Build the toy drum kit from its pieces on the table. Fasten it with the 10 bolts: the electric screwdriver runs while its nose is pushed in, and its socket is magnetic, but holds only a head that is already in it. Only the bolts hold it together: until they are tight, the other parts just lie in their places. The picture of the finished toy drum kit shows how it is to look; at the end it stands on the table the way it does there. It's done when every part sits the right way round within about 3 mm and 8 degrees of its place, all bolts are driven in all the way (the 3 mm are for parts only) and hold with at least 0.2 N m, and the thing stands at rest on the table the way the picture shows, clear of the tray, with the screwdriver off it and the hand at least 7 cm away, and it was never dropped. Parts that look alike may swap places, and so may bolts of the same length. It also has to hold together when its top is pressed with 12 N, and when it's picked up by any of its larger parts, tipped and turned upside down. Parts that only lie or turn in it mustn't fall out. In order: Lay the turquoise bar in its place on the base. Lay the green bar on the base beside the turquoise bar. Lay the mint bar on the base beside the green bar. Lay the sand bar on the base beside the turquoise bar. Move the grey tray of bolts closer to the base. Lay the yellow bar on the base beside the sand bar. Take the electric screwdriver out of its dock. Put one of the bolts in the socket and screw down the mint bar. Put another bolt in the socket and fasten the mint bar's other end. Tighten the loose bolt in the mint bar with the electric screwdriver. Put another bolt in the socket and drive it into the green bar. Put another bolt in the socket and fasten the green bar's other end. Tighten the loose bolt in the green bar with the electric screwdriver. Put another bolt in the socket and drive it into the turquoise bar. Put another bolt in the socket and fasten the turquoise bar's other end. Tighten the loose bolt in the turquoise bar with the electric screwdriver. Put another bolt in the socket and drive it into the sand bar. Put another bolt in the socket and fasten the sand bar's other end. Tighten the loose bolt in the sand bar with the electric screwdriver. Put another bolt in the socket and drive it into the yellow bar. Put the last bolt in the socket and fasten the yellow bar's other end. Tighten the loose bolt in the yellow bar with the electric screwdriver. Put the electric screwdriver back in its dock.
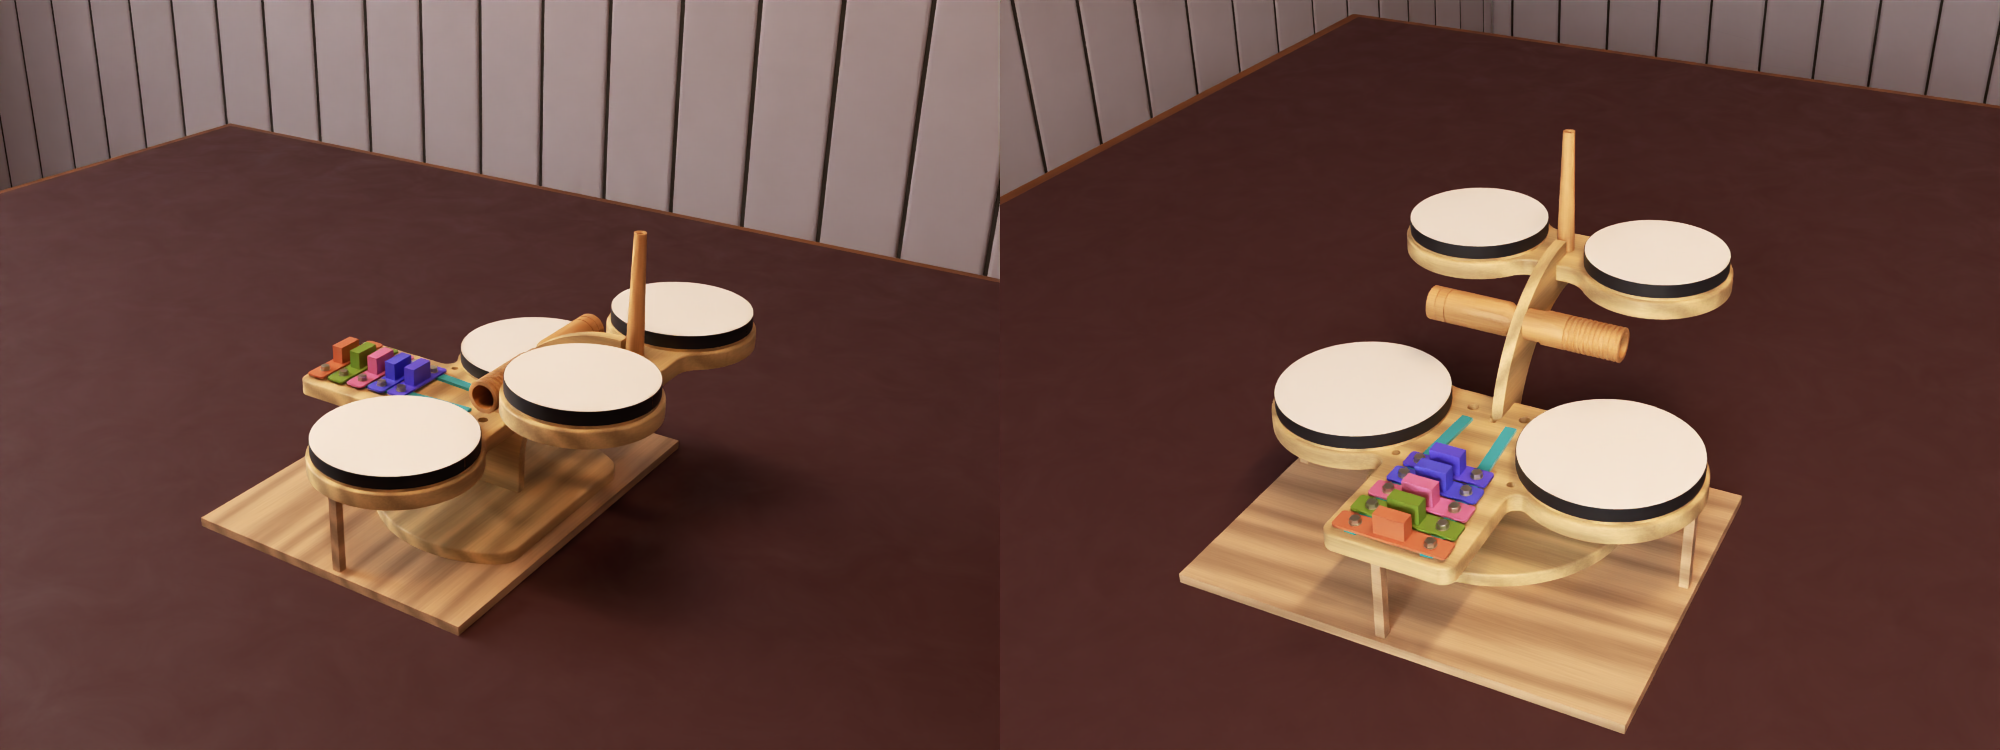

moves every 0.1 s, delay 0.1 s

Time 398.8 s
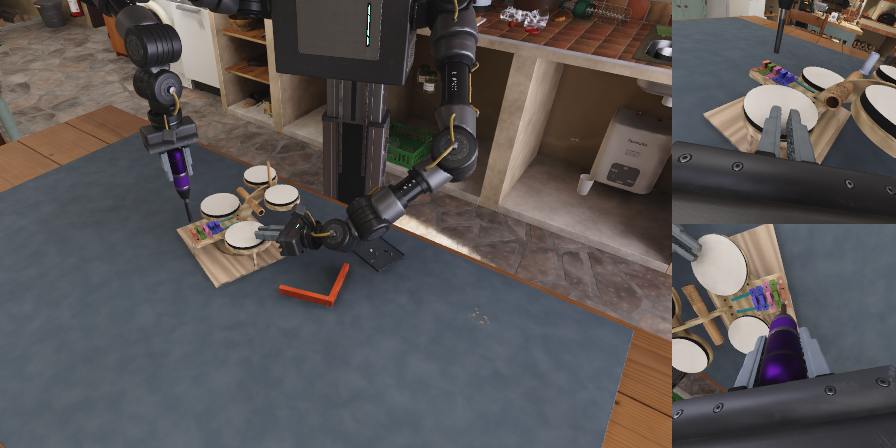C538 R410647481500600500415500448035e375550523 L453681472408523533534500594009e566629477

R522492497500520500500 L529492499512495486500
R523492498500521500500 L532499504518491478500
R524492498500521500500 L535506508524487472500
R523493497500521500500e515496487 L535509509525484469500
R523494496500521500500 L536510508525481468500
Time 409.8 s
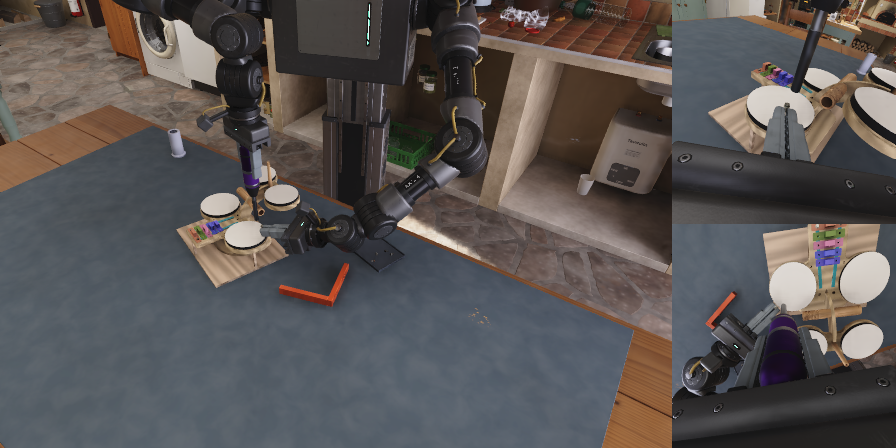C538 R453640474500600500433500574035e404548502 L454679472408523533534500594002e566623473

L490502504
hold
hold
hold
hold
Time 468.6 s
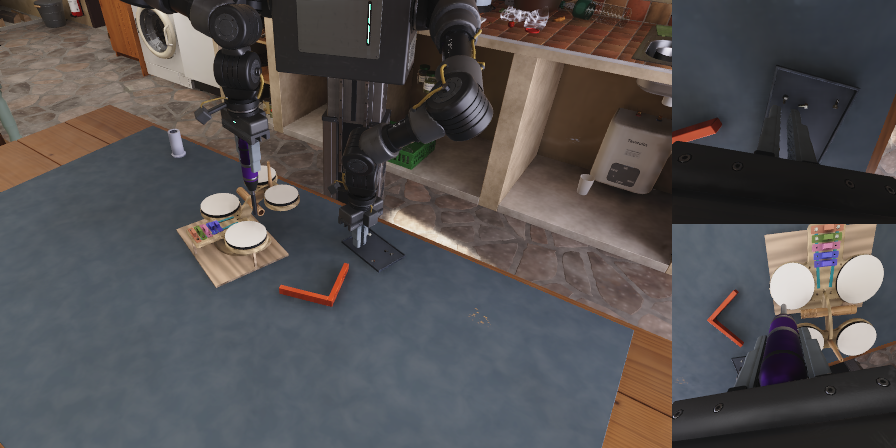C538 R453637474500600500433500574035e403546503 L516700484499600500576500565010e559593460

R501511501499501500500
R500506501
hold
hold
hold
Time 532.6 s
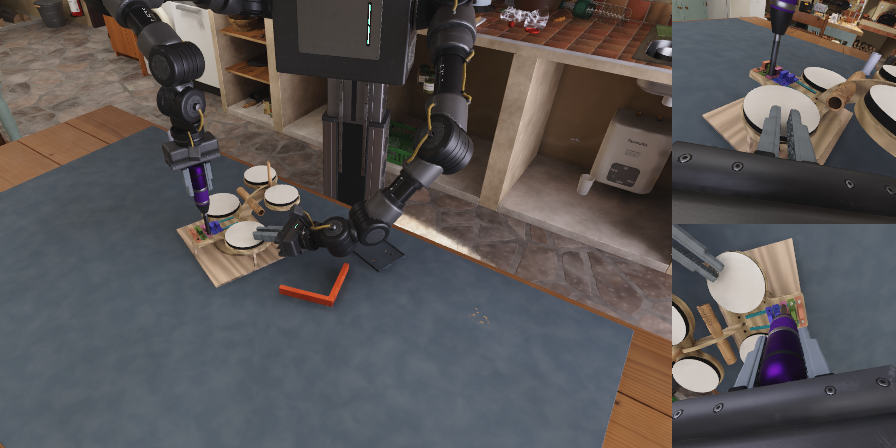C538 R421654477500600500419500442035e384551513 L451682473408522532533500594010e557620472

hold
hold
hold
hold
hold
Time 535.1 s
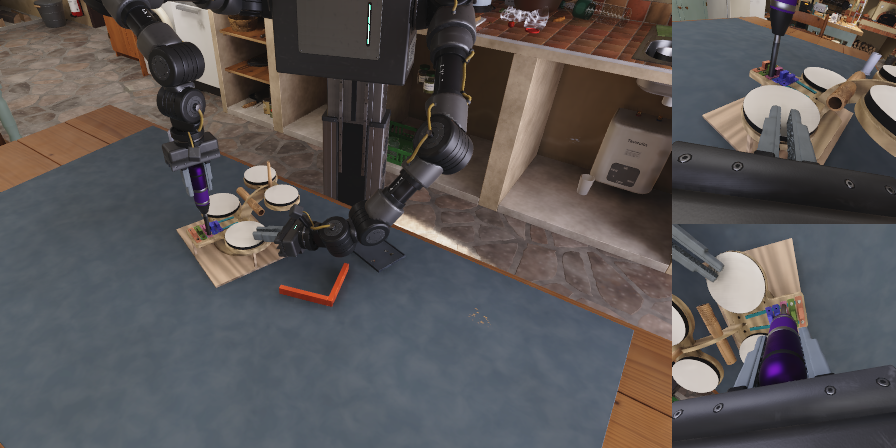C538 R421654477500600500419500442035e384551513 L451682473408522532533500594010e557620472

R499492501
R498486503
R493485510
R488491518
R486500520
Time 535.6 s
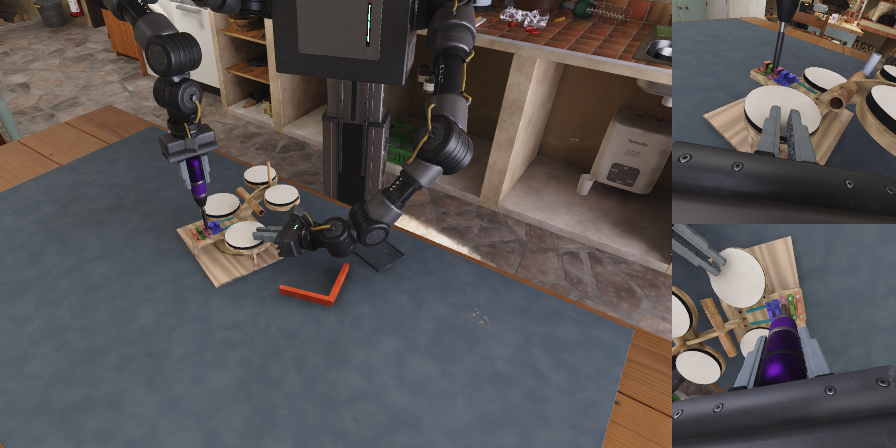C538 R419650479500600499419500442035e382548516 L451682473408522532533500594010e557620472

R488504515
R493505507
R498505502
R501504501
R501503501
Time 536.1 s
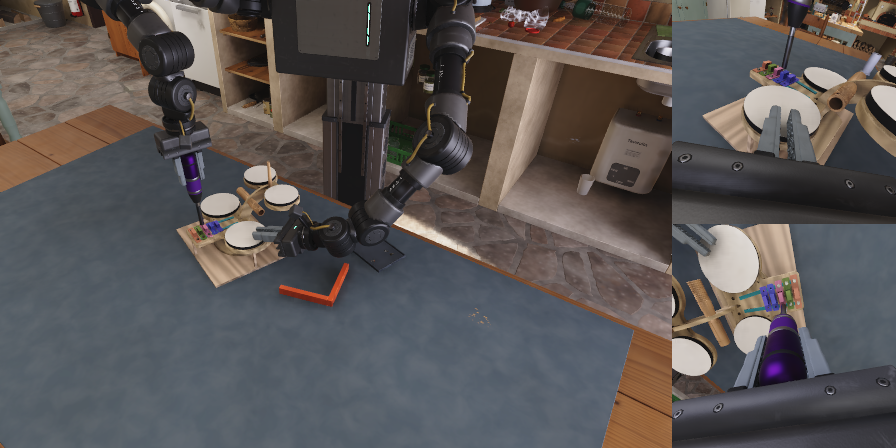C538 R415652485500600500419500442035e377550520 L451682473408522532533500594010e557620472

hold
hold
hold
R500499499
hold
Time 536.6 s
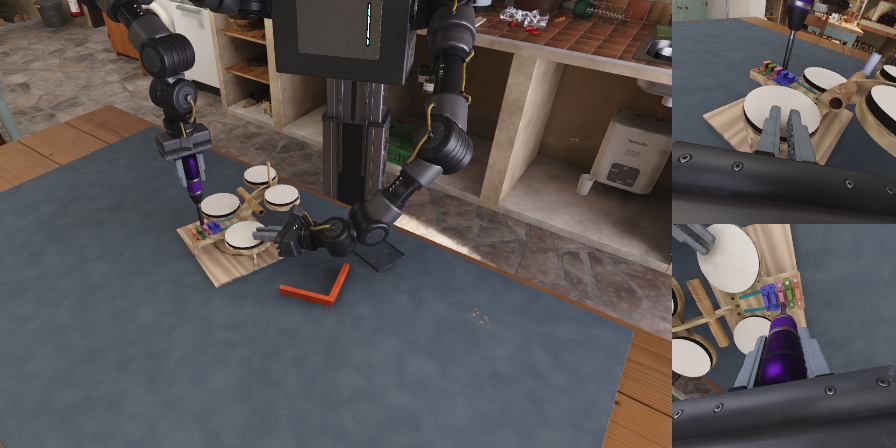C538 R415653485500600500419500442035e377550520 L451682473408522532533500594010e557620472

hold
hold
hold
R500501500
R500504500
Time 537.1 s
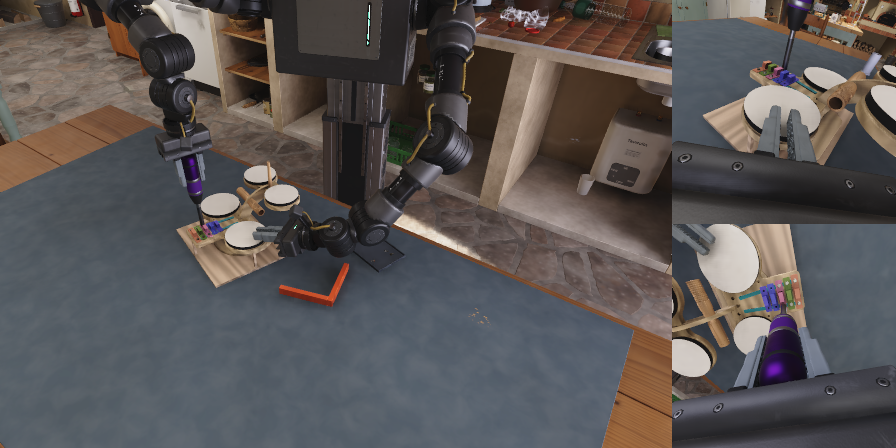C538 R415653485500600500419500442035e377550520 L451682473408522532533500594010e557620472

R500506500
R500505500
R500505500
hold
hold
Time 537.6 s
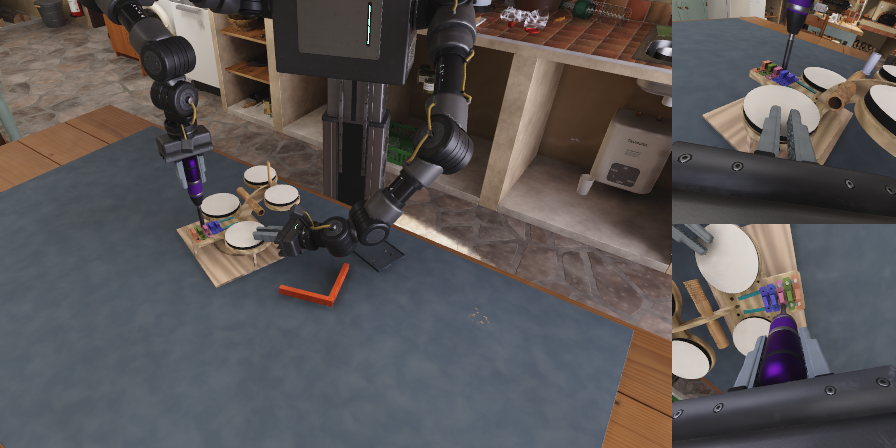C538 R415654485500600500419500442035e377551520 L451682473408522532533500594010e557620472

hold
hold
hold
hold
hold
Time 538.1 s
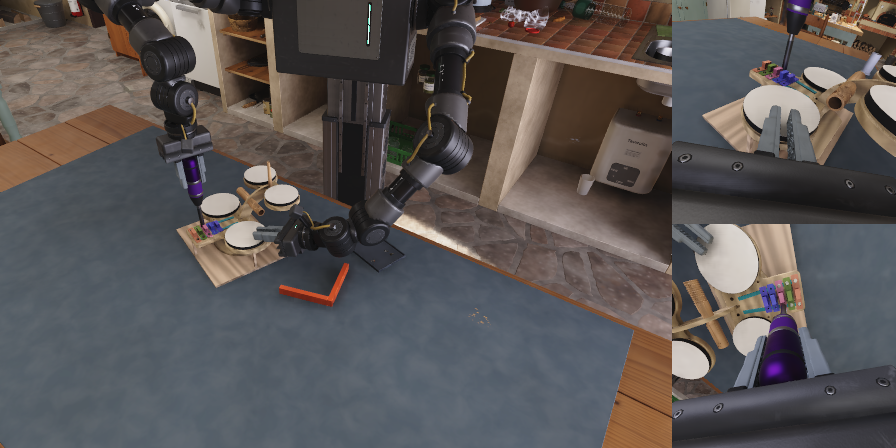C538 R415655485500600500419500442035e377551520 L451682473408522532533500594010e557620472

hold
hold
hold
hold
hold
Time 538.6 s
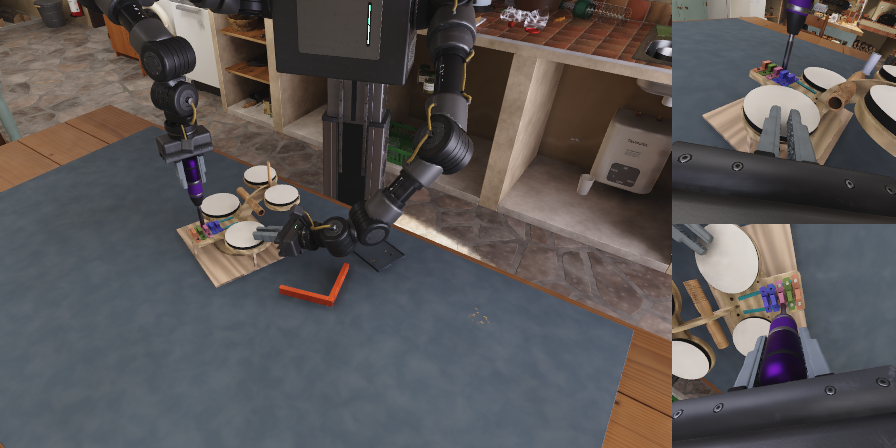C538 R415655485500600500419500441035e377552520 L451682473408522532533500594010e557620472

hold
hold
hold
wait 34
R500501499
R500498499
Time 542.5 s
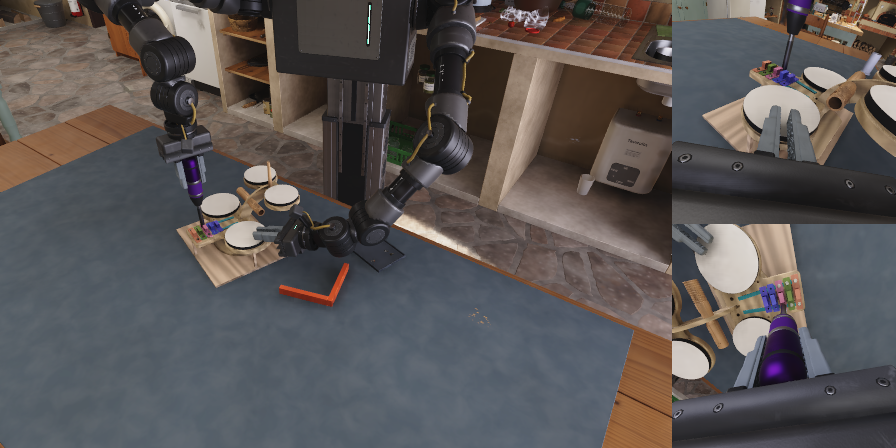C538 R415655485500600500419500442035e377551520 L451682473408522532533500594010e557620472

R500494499
R500491500
R500484500
R500479500
R505482499500505500500 L507498499
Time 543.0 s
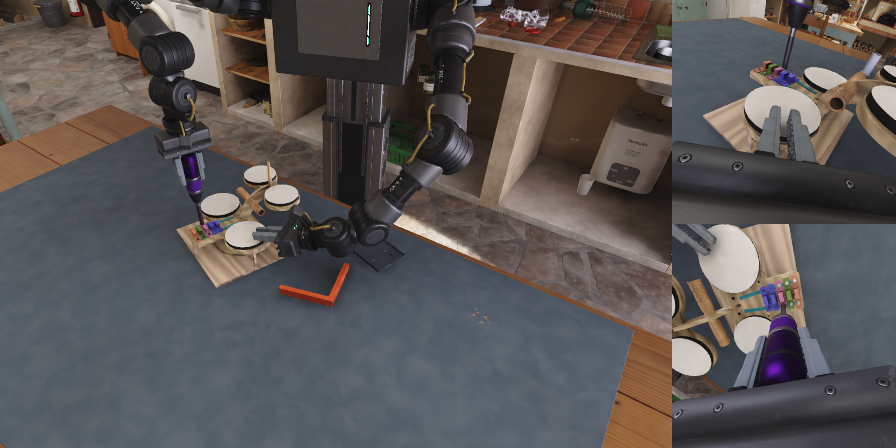C538 R415650485500600499419500442035e377548521 L451682473408522532533500594010e557620472

R511488497500511500500 L513492497500500498500
R516493496501516500500 L523489496501499495500
R519493496500519500500 L532490497503498489500e532472484
R520493495500521500500 L543498500506496481500
R520493496500521500500 L552505504508494473500e541463486
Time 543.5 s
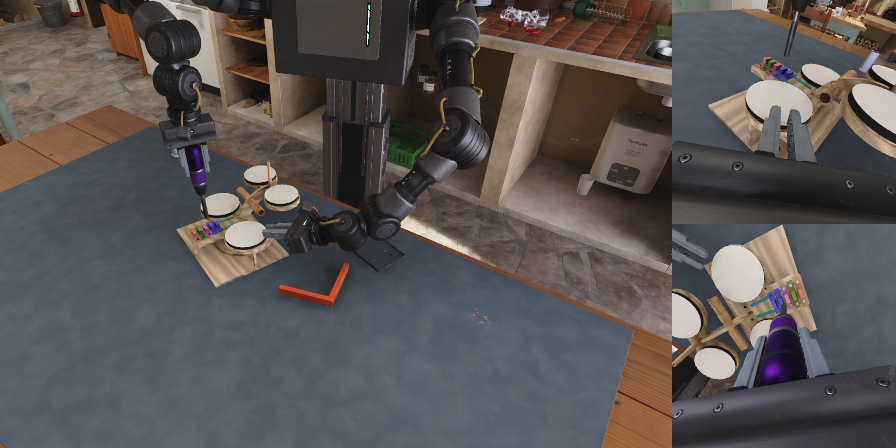C538 R421645483500600500407500463035e381546518 L461679471410531531531494595010e570609465

R519493495500521500500 L557511508508491469500
R518492495500521500500 L559513508508489467500e535469494
R519492495500521500500 L560514508507487467500
R520492496500521500500 L561513507506486468500
R520493496500520500500e514496491 L562513506504485468500e516477497
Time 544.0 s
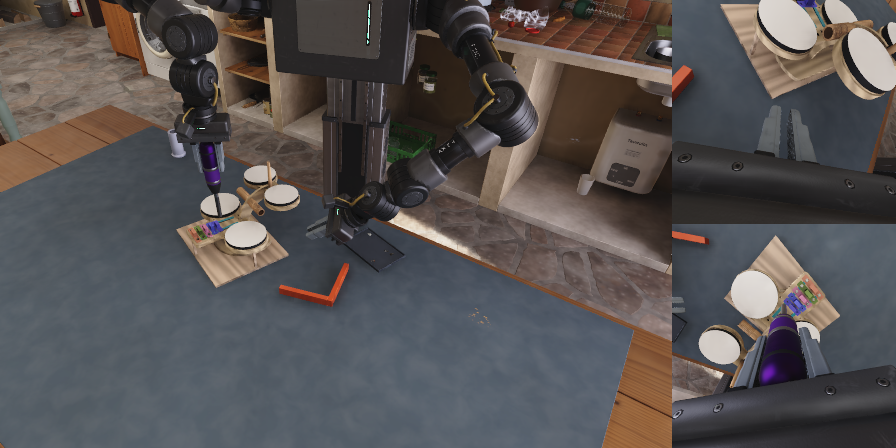C538 R431642480500600500400500499035e387545513 L490685475432570523503471596010e586593462

R519492495500521500500 L563512506502483468500
R519492494499521500500 L562510506500482469500
R519492495499521500500 L562509505499481470500e502489498
R519493495500521500500 L561509505497480471500
R519493495500521500500 L560509504495479472500
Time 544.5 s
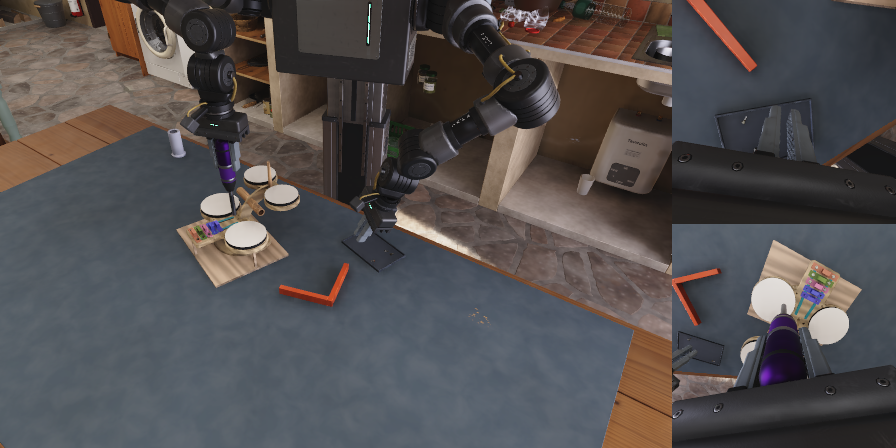C538 R440639478500600500406500535035e394544508 L521690478471595510460479589010e590586461

R519492495500521500500 L549511503495483477500e487504498
R519492495500520500500 L533516502496488484500e492517502
R518493496500520500500 L518521503498494491500
R517496496500519500500 L507521502499497496500
R513501497500515500500 L502516501
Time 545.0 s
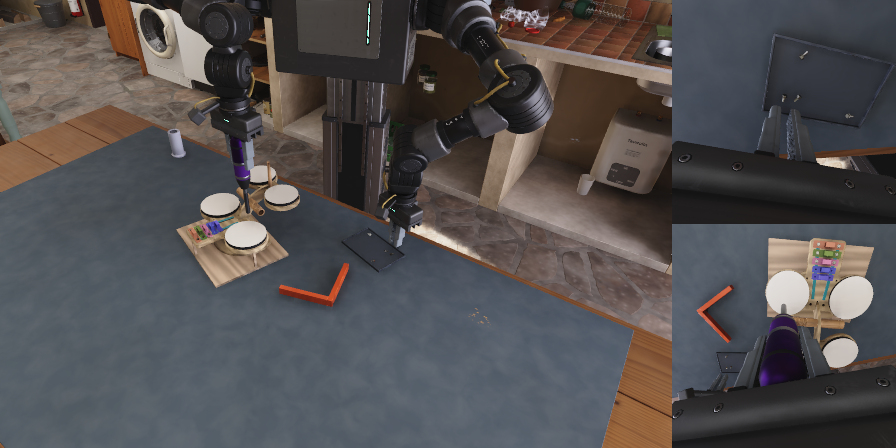C538 R449636475500600500422500563035e400544505 L539696479498600500438499579010e588590462

R508505498500509500500
R504510500500504500500
R501512500500502500500
R500509501 L500500500
R500504501
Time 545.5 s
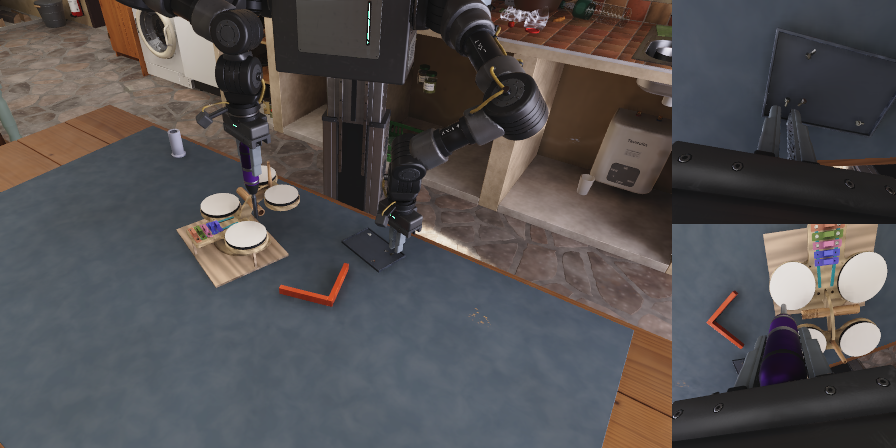C538 R453639474500600500433500575035e404547502 L539700479499600500438500578010e587594462

hold
hold
R500498500
hold
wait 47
L499500501500502500500
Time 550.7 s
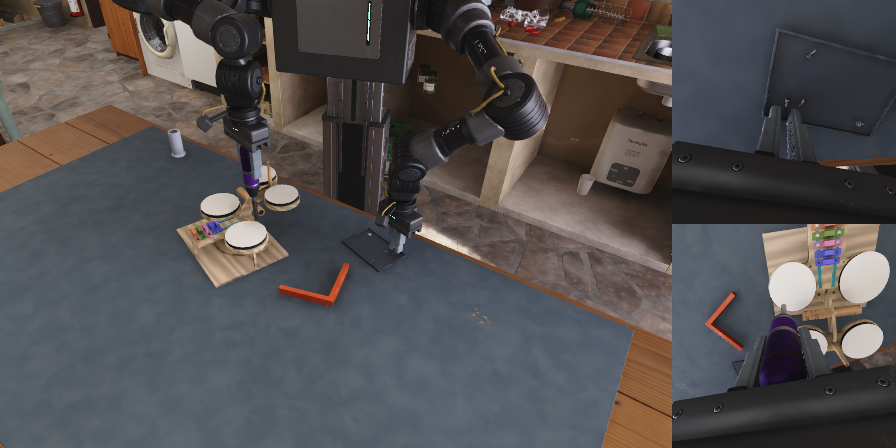C538 R453640474500600500434500575035e404548502 L539700479499600500438500578010e587594462

L497501501500506500500
L494501501500510500500
L493500501500512500500
L493500501500513500500
L494500501500513500500
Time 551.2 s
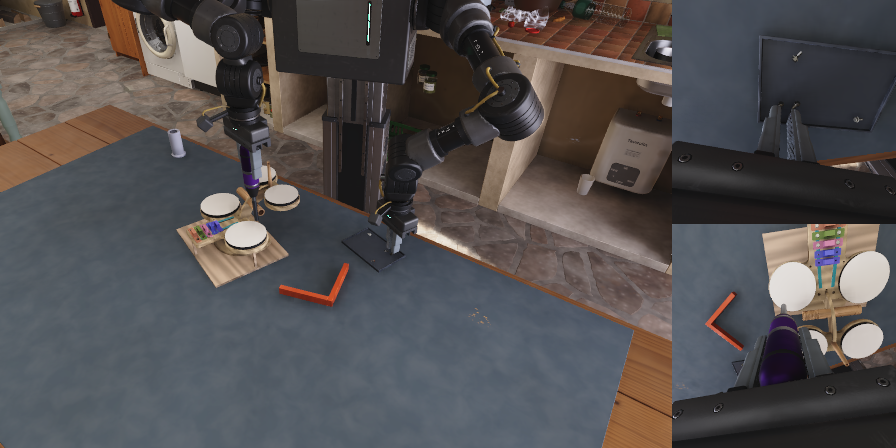C538 R453640474500600500434500575035e404548502 L537701479499600500451500587010e584594461

L494501501500513500500
L493501501500513500500
L493501502500513500500
L493500502500513500500
L493501501500513500500
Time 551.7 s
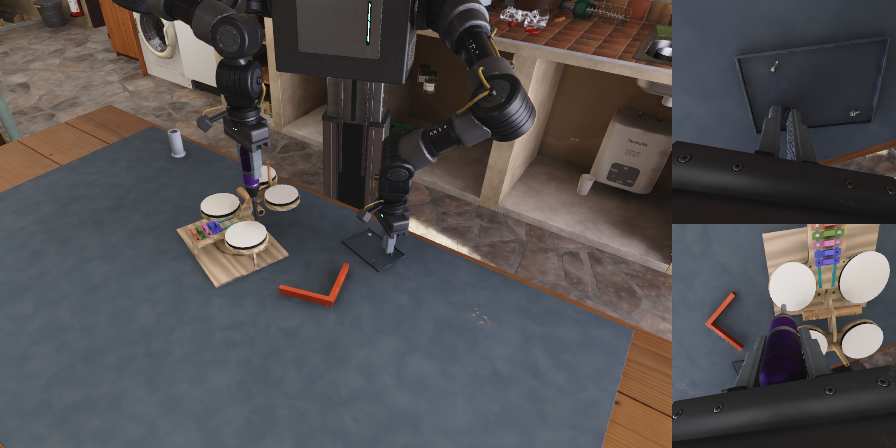C538 R453640474500600500434500575035e404548502 L533701480499600500472500596010e579594461

L494502501500511500500
L496504500500507500500
L498506500500504500500
L499506501e501509502
Re500497501 L500504501
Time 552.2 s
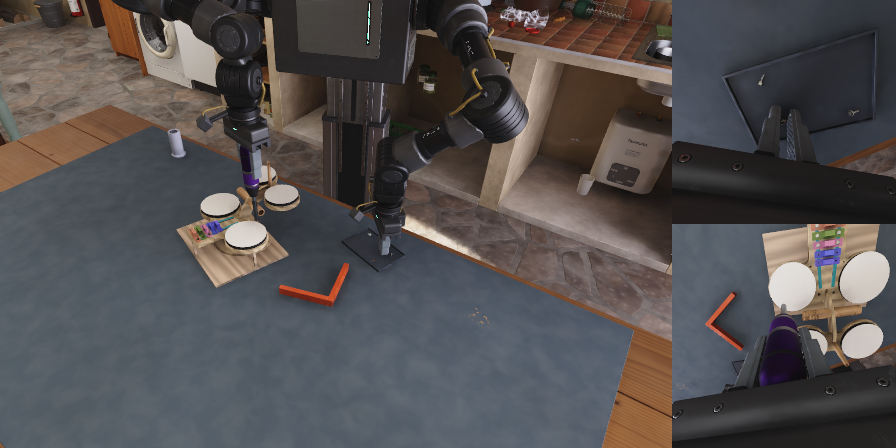C538 R453641474500600500434500575035e404548502 L531703480499600500484500599010e577596461

hold
hold
L500500500500499500497
hold
hold
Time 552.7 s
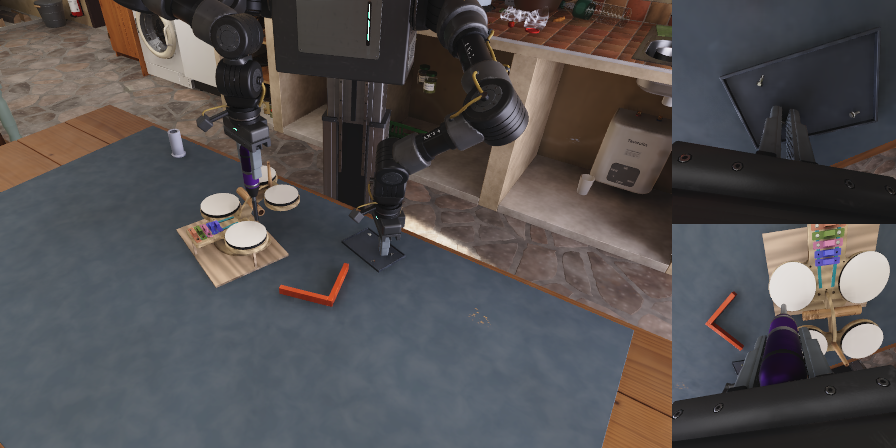C538 R453640474500600500434500575035e404548502 L531704480500600500483500599007e577596461

hold
L499500501
L497500503
L495499505
L494499505
L495500504
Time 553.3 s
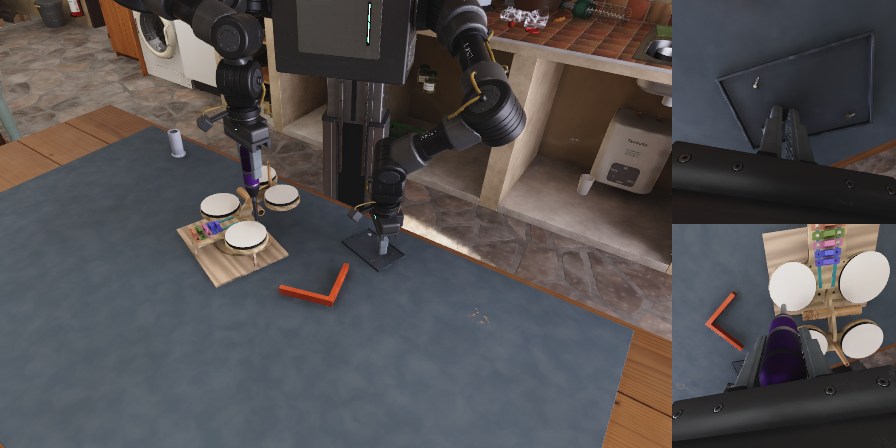C538 R453640474500600500434500575035e404548502 L530703481500600500483500599007e576597461

hold
L500500501500500500505
hold
hold
hold
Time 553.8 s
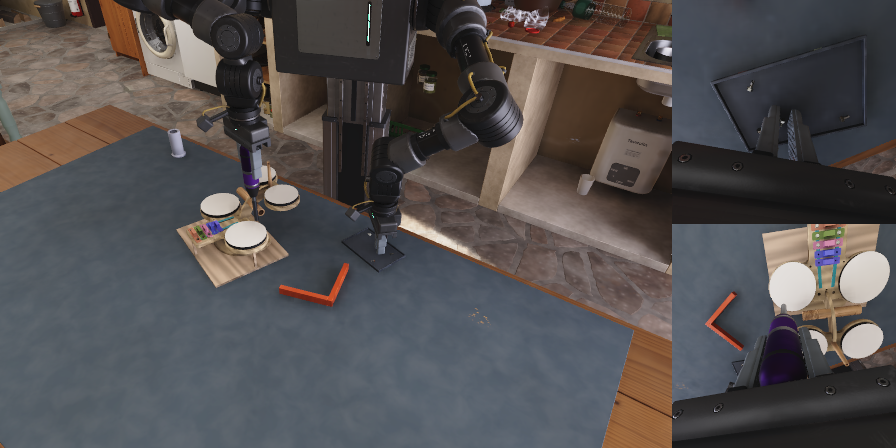C538 R453640474500600500434500575035e404548502 L529704482500600500483500599012e575597461

L502499500
L506499501
L511500502
L512500502
L510501502
L506501501
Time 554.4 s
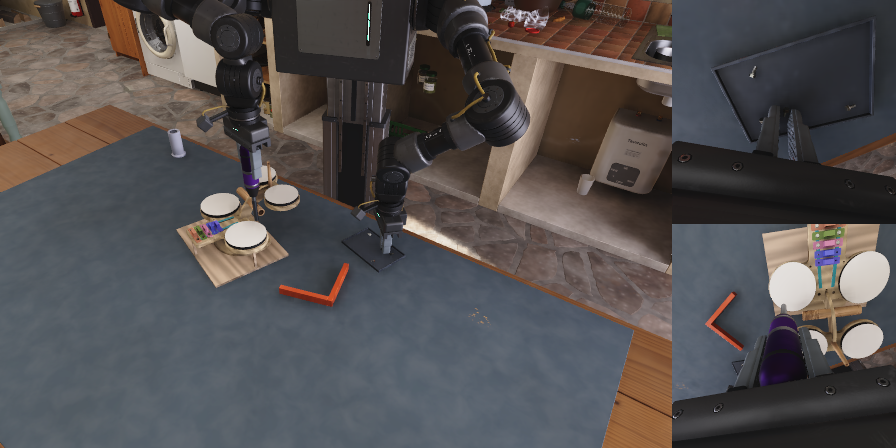C538 R453640474500600500434500575035e404548502 L534704482499600500483500599012e579597462

L502501501
hold
L500501501
hold
hold
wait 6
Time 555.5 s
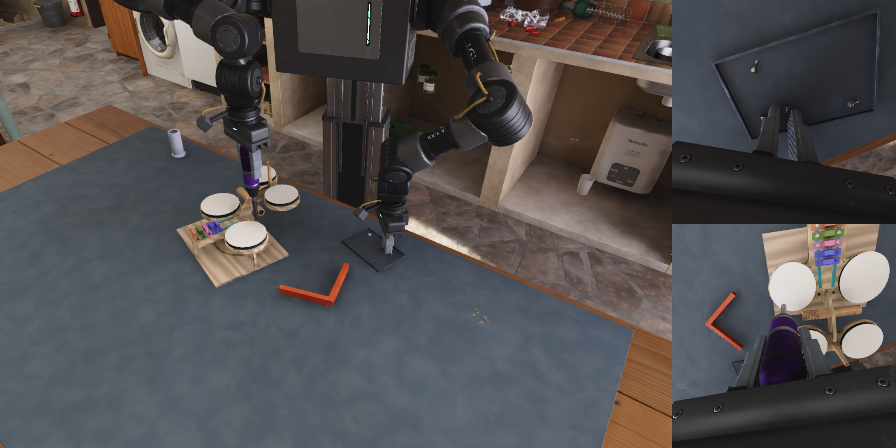C538 R453640474500600500434500575035e404548502 L534704482500600500483500599012e580597462

L500501501500500500497
hold
hold
L500501500500500500497
hold
hold
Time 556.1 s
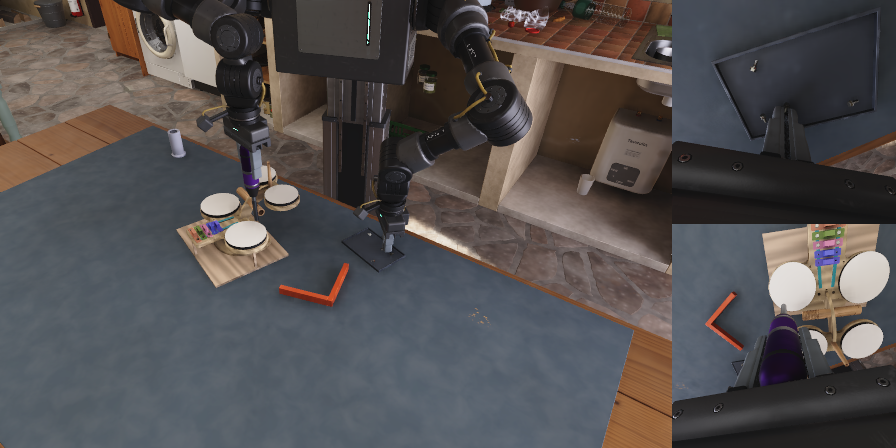C538 R453640474500600500434500575035e404548502 L534704482500600500483500599003e579597462

hold
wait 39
L500500500
L499493500
L497485499500501501500
L488479498502502505500
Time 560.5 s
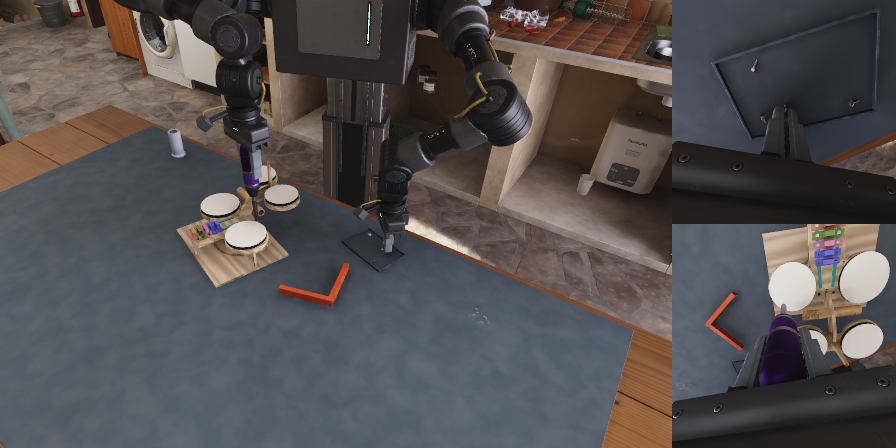C538 R453641474500600500434500575035e404548502 L534702482500600500483500599002e580595461

L478480497504504510500
L465484495505507517500
L454488492506509523500
L449489491506509526500
L447489492506509527500
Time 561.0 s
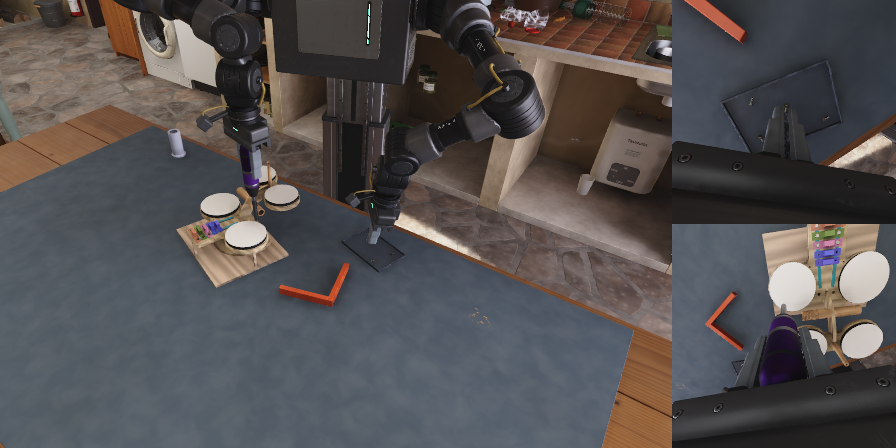C538 R453640474500600500434500575035e404548502 L518694480475596509495489599002e588594462

L447488492505509527500e507514505
L447488492504509527500
L448487491503508528500
L449487491503508528500
L450487491502507529500
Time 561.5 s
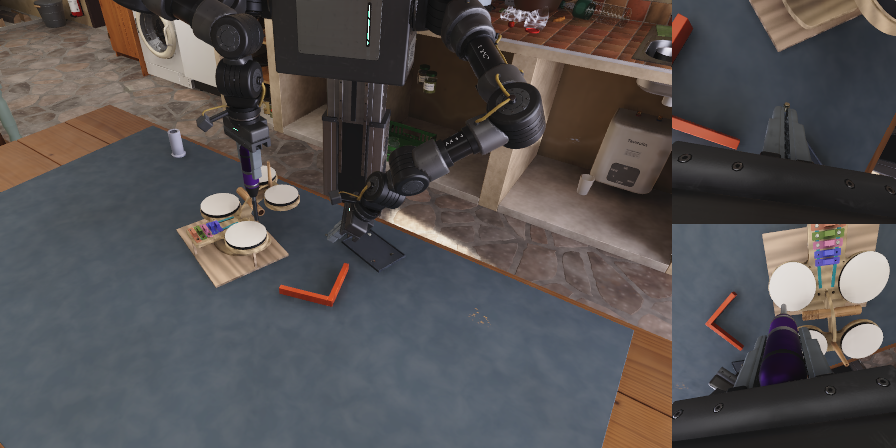C538 R453640474500600500434500575035e404548502 L492688475437575523517485597002e588603465

L450487492501506529500
L450487493501505528500
L451487494500504528500
L457489496500503524500
L463493498500502519500
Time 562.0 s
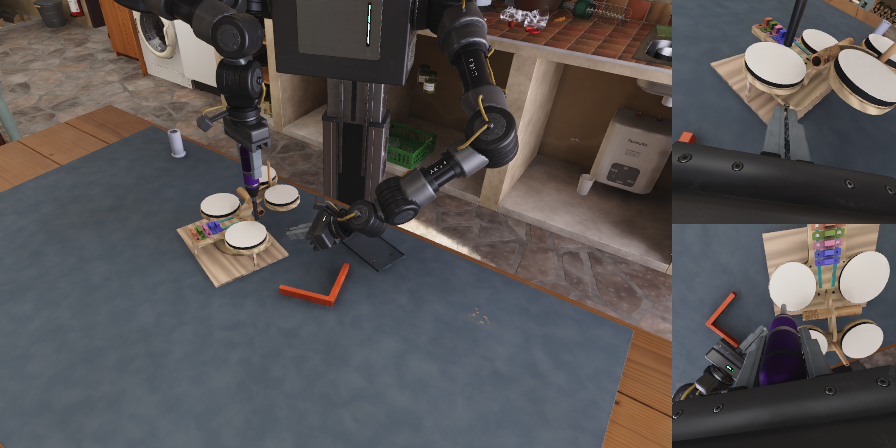C538 R453640474500600500434500575035e404548502 L467681471413538531532495595002e577618470

L468495500500501513500
L473499504500500507500
L477500506500500503500
L482501506
L489501504
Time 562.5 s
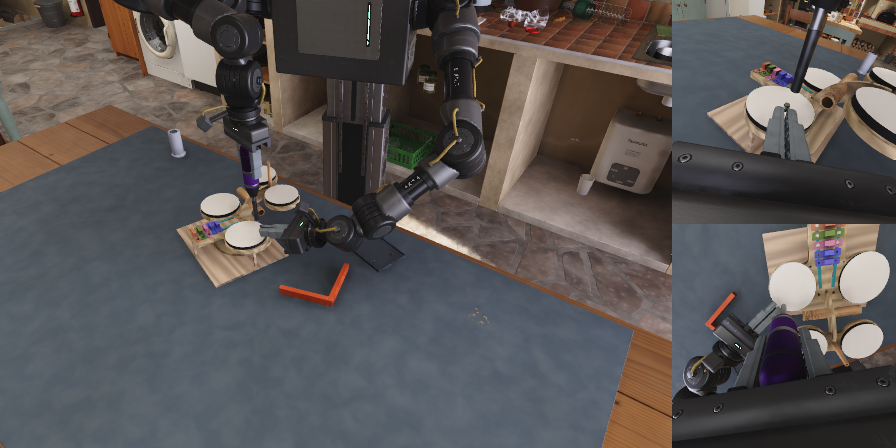C538 R453640474500600500434500575035e404548502 L453680472409523533534500594002e565625474

L496501502
hold
hold
hold
hold
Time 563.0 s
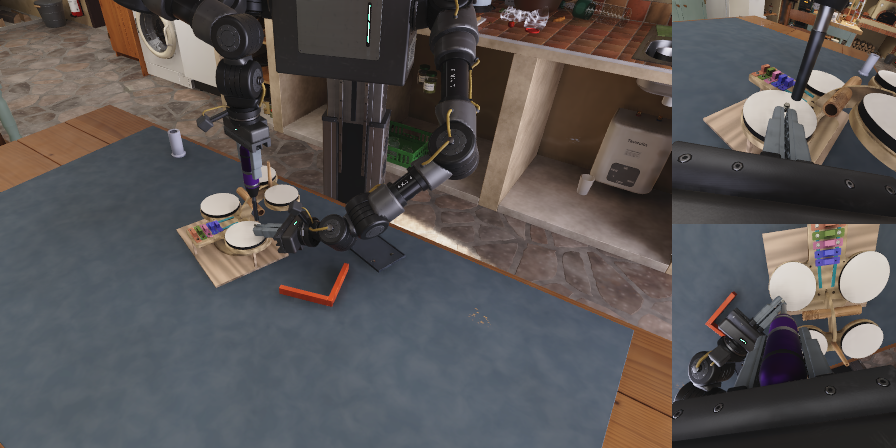C538 R453640474500600500434500575035e404548502 L451680473409523533534500594002e564625474

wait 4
R499500500
R497503498
R497504497
R498503497
R499502498
